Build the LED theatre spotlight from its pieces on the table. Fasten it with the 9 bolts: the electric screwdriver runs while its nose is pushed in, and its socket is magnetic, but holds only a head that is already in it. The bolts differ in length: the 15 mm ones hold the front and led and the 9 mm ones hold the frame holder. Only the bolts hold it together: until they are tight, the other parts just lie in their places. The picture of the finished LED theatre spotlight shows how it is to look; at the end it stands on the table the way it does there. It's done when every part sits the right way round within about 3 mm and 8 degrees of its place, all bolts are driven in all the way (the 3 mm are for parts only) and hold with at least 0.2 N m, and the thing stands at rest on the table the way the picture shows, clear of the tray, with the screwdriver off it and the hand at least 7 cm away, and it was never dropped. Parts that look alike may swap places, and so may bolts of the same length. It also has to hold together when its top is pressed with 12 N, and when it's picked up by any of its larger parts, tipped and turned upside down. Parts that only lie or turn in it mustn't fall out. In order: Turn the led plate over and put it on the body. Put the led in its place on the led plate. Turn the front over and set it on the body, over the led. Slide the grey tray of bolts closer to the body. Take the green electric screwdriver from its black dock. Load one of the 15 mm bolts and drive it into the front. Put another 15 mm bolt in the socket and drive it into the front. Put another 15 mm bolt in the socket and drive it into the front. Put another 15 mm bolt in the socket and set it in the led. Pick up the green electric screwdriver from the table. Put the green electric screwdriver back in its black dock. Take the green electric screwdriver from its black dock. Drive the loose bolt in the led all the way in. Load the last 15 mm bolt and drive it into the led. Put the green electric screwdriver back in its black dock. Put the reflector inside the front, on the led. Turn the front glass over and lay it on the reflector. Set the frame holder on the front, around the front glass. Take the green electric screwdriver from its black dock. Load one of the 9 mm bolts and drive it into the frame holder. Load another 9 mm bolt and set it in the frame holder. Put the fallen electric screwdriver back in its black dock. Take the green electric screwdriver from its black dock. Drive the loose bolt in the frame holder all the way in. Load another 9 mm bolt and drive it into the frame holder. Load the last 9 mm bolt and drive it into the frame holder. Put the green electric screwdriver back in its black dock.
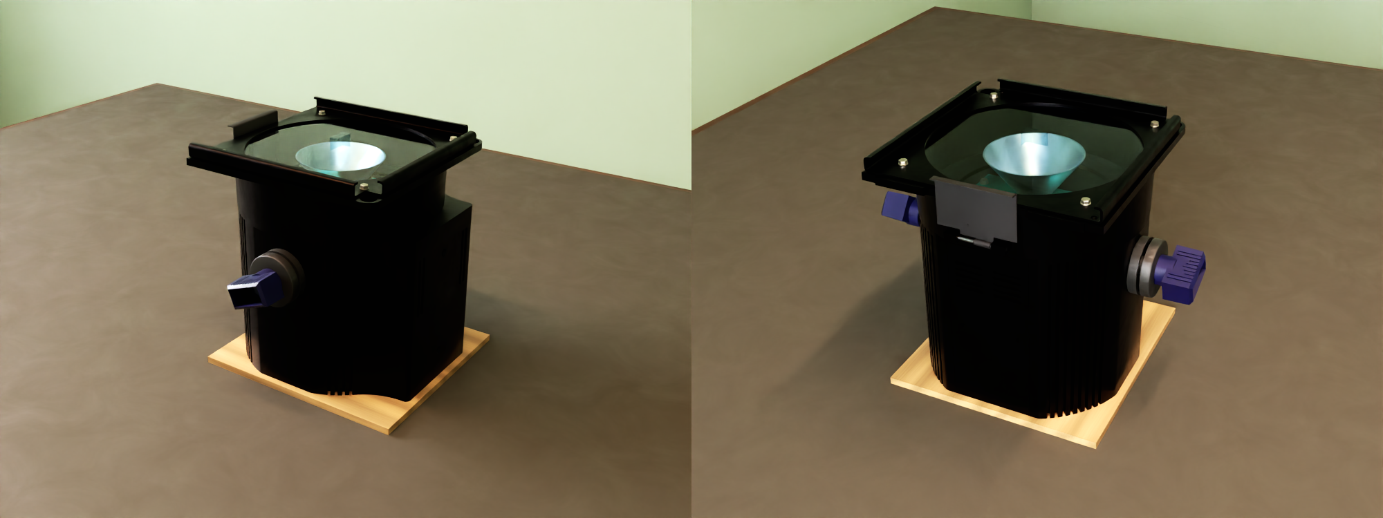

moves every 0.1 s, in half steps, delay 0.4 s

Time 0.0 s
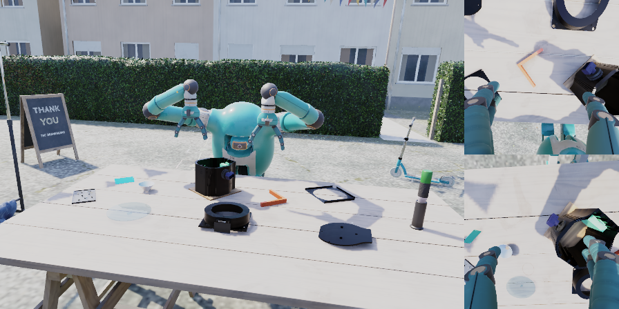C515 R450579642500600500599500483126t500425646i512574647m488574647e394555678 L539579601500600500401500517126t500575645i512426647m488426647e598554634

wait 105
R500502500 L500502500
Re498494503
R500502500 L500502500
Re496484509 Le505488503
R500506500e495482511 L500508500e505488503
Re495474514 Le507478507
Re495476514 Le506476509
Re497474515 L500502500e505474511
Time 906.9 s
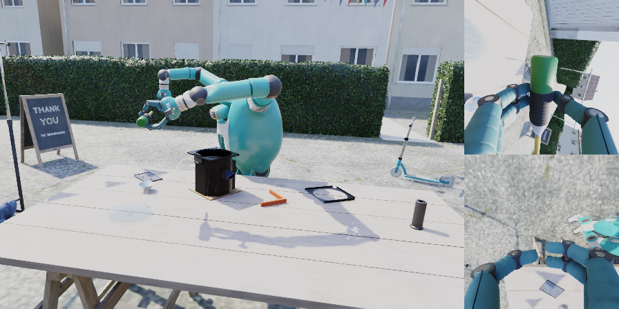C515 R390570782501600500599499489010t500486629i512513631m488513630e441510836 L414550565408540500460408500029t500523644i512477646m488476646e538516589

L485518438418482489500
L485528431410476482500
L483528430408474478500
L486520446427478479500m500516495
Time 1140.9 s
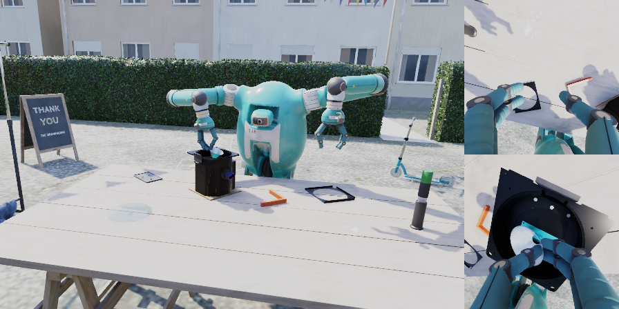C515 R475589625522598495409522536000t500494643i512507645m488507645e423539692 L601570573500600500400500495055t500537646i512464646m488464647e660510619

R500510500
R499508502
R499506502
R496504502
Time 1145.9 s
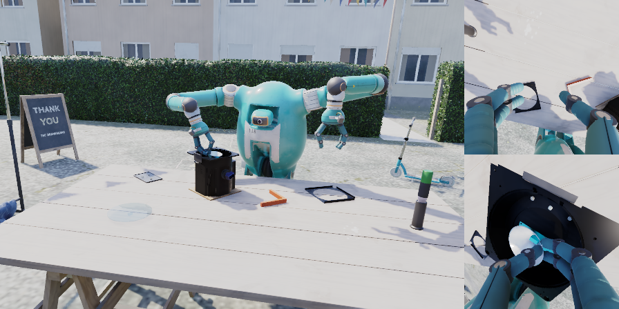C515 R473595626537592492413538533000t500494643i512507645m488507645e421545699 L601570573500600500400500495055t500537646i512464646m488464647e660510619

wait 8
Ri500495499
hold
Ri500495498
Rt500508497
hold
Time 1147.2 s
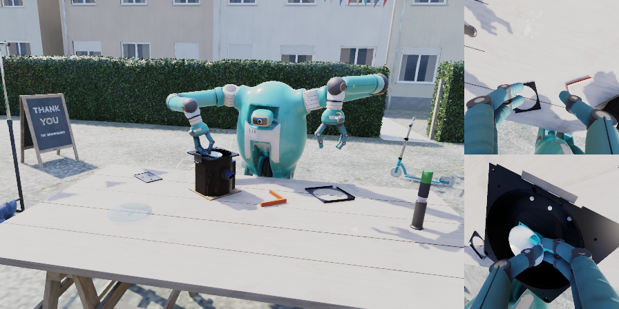C515 R473596626537592492413538533000t500494643i512507645m488507645e421545699 L601570573500600500400500495055t500537646i512464646m488464647e660510619

Rt500508496
Ri500494498m500493497
hold
hold
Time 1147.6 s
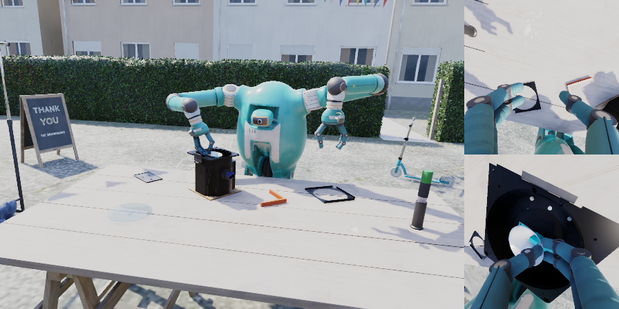C515 R473596626537592492413538533000t500494643i512507646m488507645e421545699 L601570573500600500400500495055t500537646i512464646m488464647e660510619

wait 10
Rt500504498i500496498m500496498
Rt500501500i500499500m500499500
Rt500499500i500501500m500501500
Rt500498500i500503500m500503500
Rt500496500i500504500m500504500
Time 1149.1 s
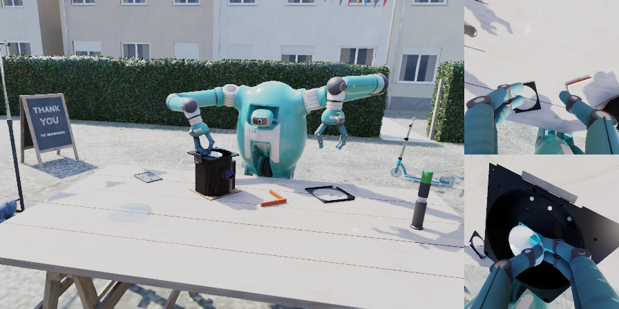C515 R473596626537592492413538533000t500494643i512507646m488507646e421545699 L601570573500600500400500495055t500537646i512464646m488464647e660510619

hold
Rt500497500i500504500
Rt500497501m500502500
Rt500492501i500507500m500506500
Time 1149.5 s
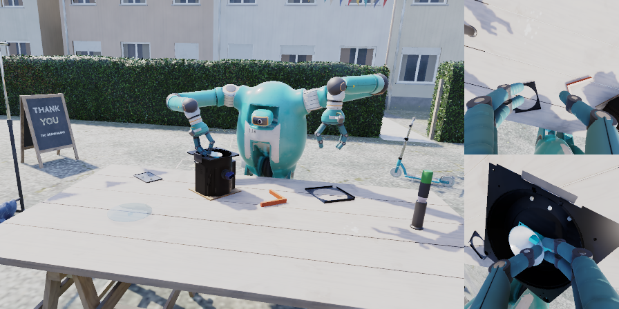C515 R473596626537592492413538533000t500492644i512509646m488510646e421545699 L601570573500600500400500495055t500537646i512464646m488464647e660510619

Rt500492501m500506500
Rt500493501
hold
Ri500501500m500502500
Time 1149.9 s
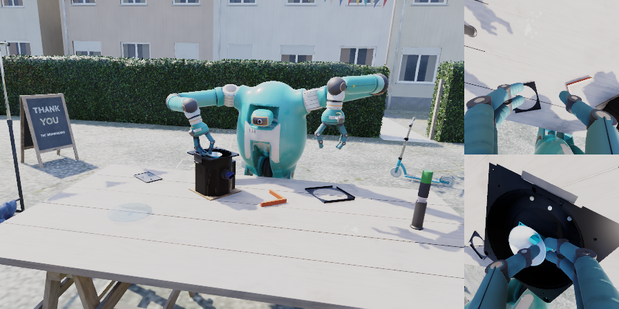C515 R473596626537592492413538533007t500488644i512513646m488513646e421545699 L601570573500600500400500495055t500537646i512464646m488464647e660510619

Ri500501500
hold
hold
hold
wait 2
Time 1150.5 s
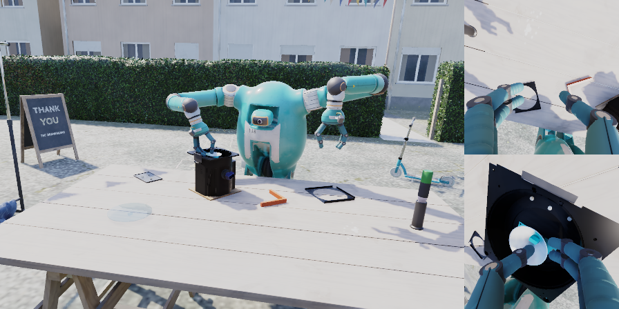C515 R473596626537592492413538533022t500480646i512519646m488519646e421545699 L601570573500600500400500495055t500537646i512464646m488464647e660510619

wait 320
R500498500
R496486502
R493470503t500495500i500504500m500504500
R491458503497496500500t500488500i500512500m500512500
R491448503495492504500
R484434501486478512500
R475426497479462520500
R445448491478454524500
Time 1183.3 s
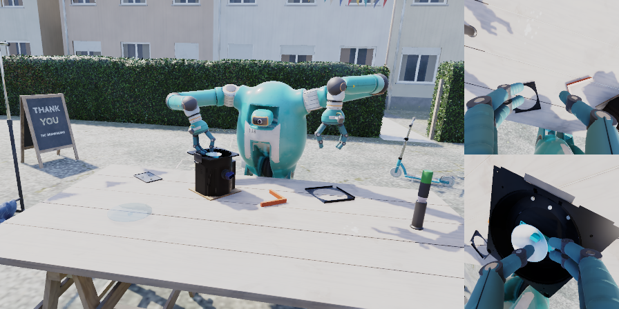C515 R472592626537592492413538533023t500479646i512520646m488520646e421544700 L601570573500600500400500495055t500537646i512464646m488464647e660510619

R415478485477452526500
R398496485479450527500 L500500500
R394502487481450528500e494488523
R394504487484452530500
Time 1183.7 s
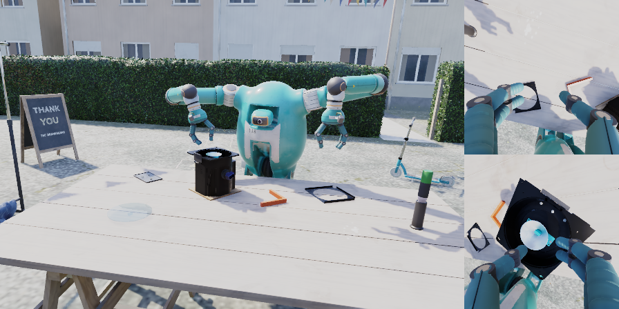C515 R468579626531594488407533514045t500468646i512530647m488531646e420537701 L601570573500600500400500495055t500537646i512464646m488464647e660510619

R397504484487452530500
R397504484487450530500
R397506484488450531500
R395502486490452532500
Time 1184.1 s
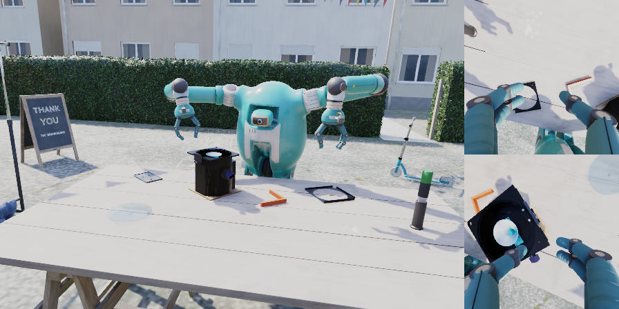C515 R447576623518597482404513475046t500468646i512531647m488531646e419534705 L601570573500600500400500495055t500537646i512464646m488464647e660510619

R397500487493452534500
R400500486495452535500
R407502486496454534500
R428502489497466525500
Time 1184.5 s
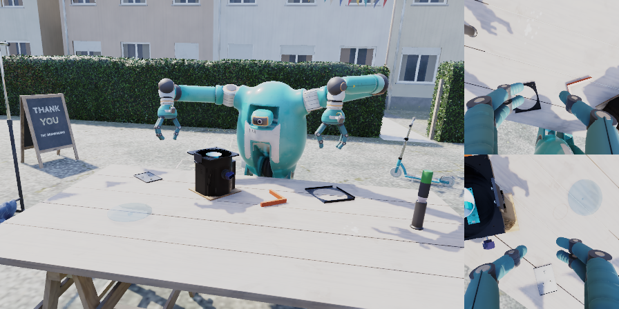C515 R427577620506597477417492445046t500468646i512531647m488531646e418534707 L601570573500600500400500495055t500537646i512464646m488464647e660511619

R455500491499478516500
R479500495499488509500
R494500498
hold
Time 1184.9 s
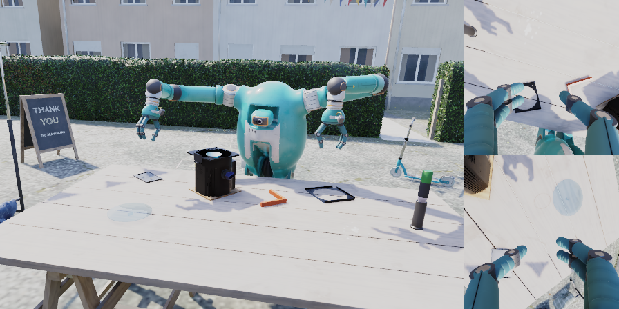C515 R402577616490595471450470419046t500468646i512531647m488531646e418534707 L601570573500600500400500495055t500537646i512464646m488464647e660511619

hold
hold
hold
hold
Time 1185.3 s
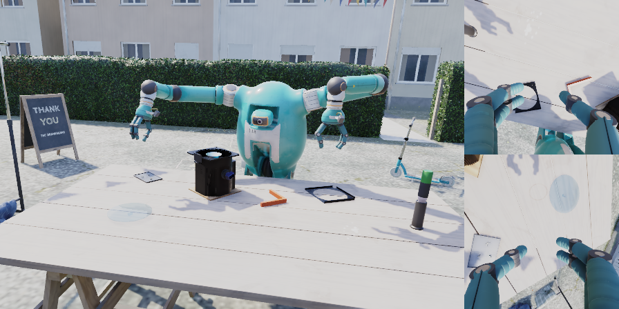C515 R396577615486594469461466414046t500468646i512531647m488531646e418534706 L601570573500600500400500495055t500537646i512464646m488464647e660511619

hold
B500499501
B503495510
B507488526
B512480543
B516474554
B517472559
B516473557
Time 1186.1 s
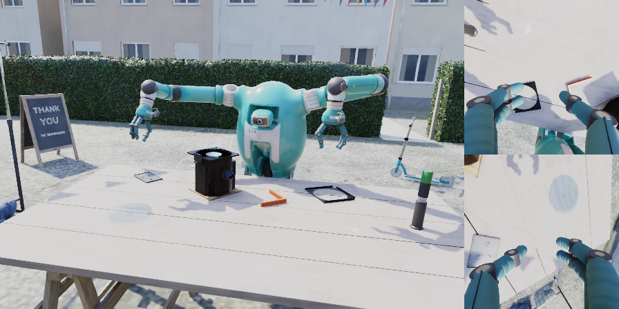C515 R396577614486594469462466414046t500468646i512531647m488531646e418534704 L602570574500600500400500494055t500537646i512464646m488464647e660511620

B513478547
B509485532
B504493515
hold
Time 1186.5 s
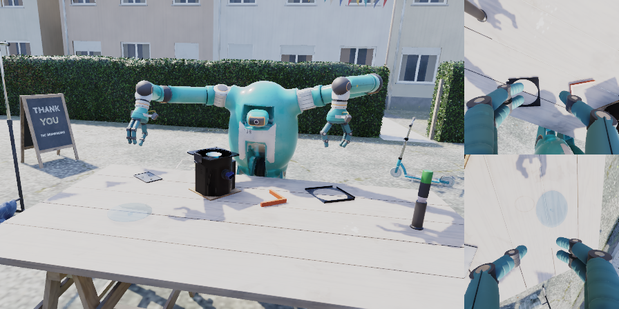C515 R399578589491594467475466409046t500468646i512531647m488531646e407534682 L609570581500600500402500479055t500537646i512464646m488464647e660511635

hold
hold
hold
hold
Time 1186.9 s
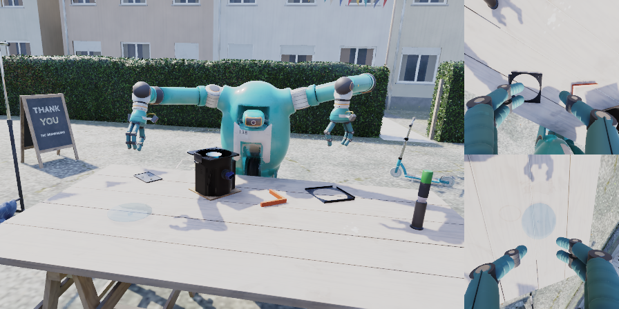C515 R403578572495594466485466407046t500468646i512531647m488531646e402534666 L613570586500600500405500468055t500537646i512464646m488464647e658511646

hold
hold
hold
hold
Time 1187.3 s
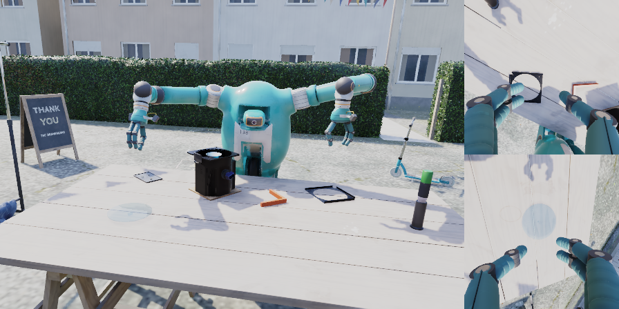C515 R404577573494594466485466407046t500468646i512531647m488531646e402534666 L613570586500600500405500469055t500537646i512464646m488464647e658511645

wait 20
R500502500
R499514502
R500536500
R501568498
R504590498
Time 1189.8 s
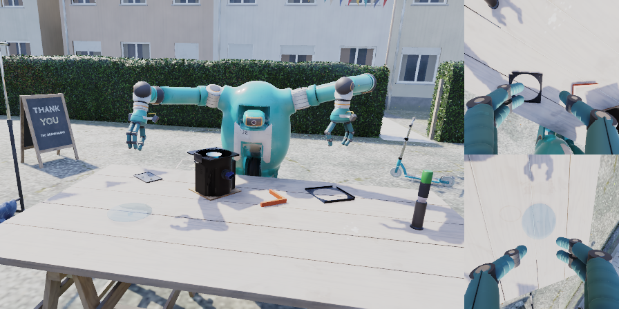C515 R404577573494594466485466407046t500468646i512531647m488531646e402534666 L613570586500600500405500469055t500537646i512464646m488464647e658511645

R503602500
R502604501
R500606500
R498608499
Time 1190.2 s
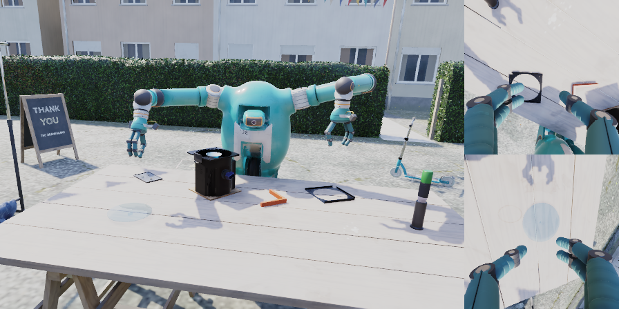C515 R404588573494594466485466407046t500468646i512531647m488531646e402537667 L613570586500600500405500469055t500537646i512464646m488464647e658511645

R497606498e513544492
R497598498
R497578493
R498558489
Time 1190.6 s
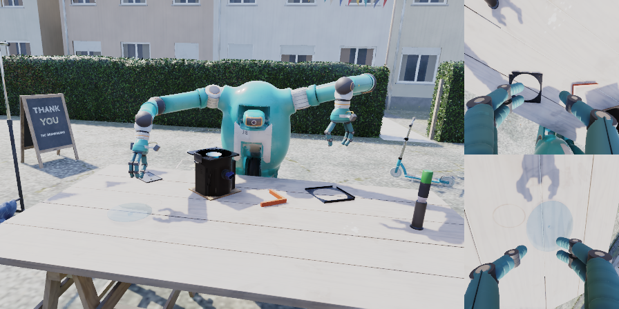C515 R404611573495594466485466407046t500468646i512531647m488531646e403548667 L613570586500600500405500469055t500537646i512464646m488464647e658511645

R499542487
R499530492
R498516496
hold
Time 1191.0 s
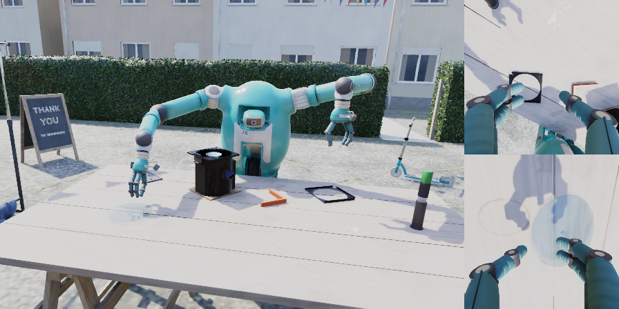C515 R403629572495594466485466407046t500468646i512531647m488531646e406557664 L613570586500600500405500469055t500537646i512464646m488464647e658511645

R500500500
hold
hold
hold
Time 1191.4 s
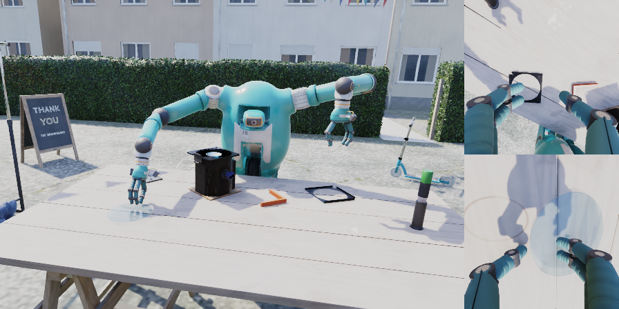C515 R403636570495594466485466407046t500468646i512531647m488531646e409561662 L613570586500600500405500469055t500537646i512464646m488464647e658511645

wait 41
R500502500
R501506496
R500510493493500503500
R499504492477500506500
R497498498461500507500
R496496502451500507500
R500496500448500508500
